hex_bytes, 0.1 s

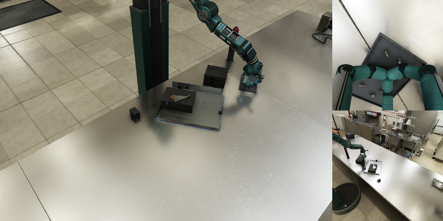R 466 927 1169, 0 100 0, -97 0 26, 1, tips 0 -9 134, 8 4 134, -7 4 134. Base. Camera 932, 0 69 72, 100 0 0

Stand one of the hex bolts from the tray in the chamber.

8018027B6800800800FFF800800800800800800800800800800800800
